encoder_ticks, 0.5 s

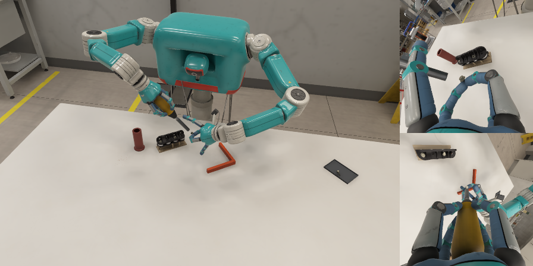R joints 95 38 -73 76 127 -73 -29, 487 -7 1027, -21 55 -81, 19 83 52, 28, tips 0 -19 123, 21 0 122, 0 23 122, -21 0 122. L joints 60 48 -61 86 -49 64 -170, 449 83 890, -29 -82 -50, -94 33 0, 0, tips 0 6 111, 84 0 117, 0 -6 111, -88 0 116. Torso joints 396. Base. Camera 1302 339 1649, -74 -20 -64, -27 96 2
3123,2486,1220,2912,3497,1220,1719,28,0,-19,123,21,0,122,0,23,122,-21,0,122,2728,2589,1358,3024,1496,2775,117,0,0,6,111,84,0,117,0,-6,111,-88,0,116,396,0,0,2048

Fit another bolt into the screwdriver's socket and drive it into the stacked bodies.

3123,2487,1220,2913,3497,1220,1718,14,0,7,106,-13,-1,98,-3,-12,99,13,-1,98,2701,2595,1390,3053,1473,2736,131,0,0,4,109,84,0,117,0,-3,108,-89,0,114,397,0,0,2048
